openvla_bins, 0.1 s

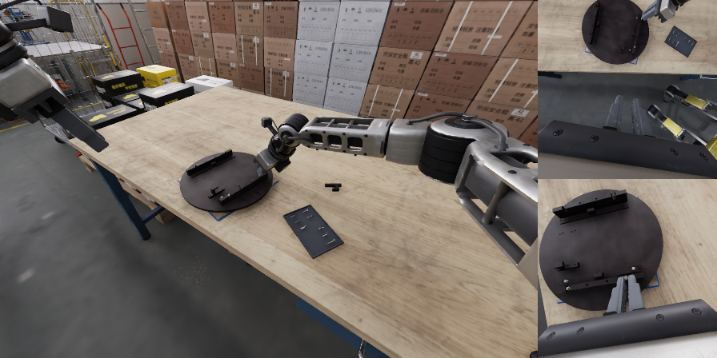R -18 -26 659, -37 41 83, 70 -47 54, 6. L -278 -62 338, 25 57 79, 70 46 -55, 16. Base. Head -13 40. Camera 477, 0 -77 -64

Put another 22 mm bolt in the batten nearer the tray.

128 129 129 128 128 128 0 128 128 128 128 128 128 37 128 128 128 128 128
